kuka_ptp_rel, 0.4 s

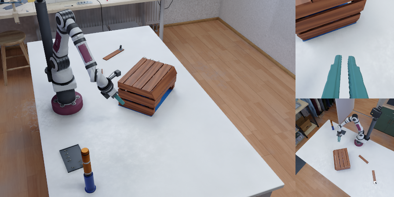R joints 68 19 121 29 57 48, 242 -261 163, 49 18 -85, 29 -96 -4, 11. Camera -82 -1475 1144, 28 74 -61, 94 -35 2

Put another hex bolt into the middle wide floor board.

PTP_REL {A1 8.77, A2 5.26, A3 -6.06, A4 -12.28, A5 -0.26, A6 1.55}
